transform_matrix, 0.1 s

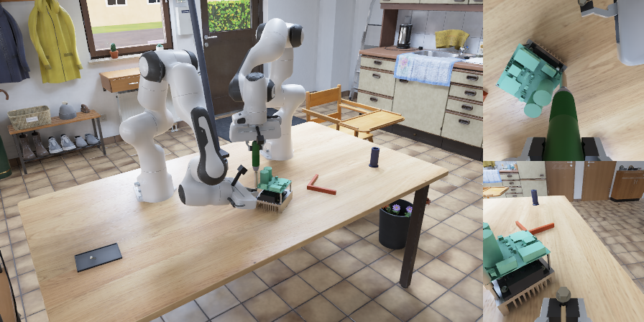R 515 -145 142, 17 96 -22, 98 -18 0, 4. L 412 -59 271, 0 0 -100, -42 -91 0, 30. Camera 1548 -870 845, -76 50 -41, 56 83 -3
right matrix: 0.041 0.984 0.171 0.515 0.219 -0.176 0.960 -0.145 0.975 -0.002 -0.223 0.142; gripper: 0.004
left matrix: 0.909 -0.417 -0.004 0.412 -0.417 -0.909 -0.003 -0.059 -0.002 0.005 -1.000 0.271; gripper: 0.030

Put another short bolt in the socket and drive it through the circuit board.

right matrix: 0.041 0.984 0.171 0.515 0.219 -0.175 0.960 -0.145 0.975 -0.002 -0.223 0.142
left matrix: 0.908 -0.418 -0.001 0.412 -0.418 -0.908 -0.003 -0.058 0.000 0.003 -1.000 0.267; gripper: 0.000
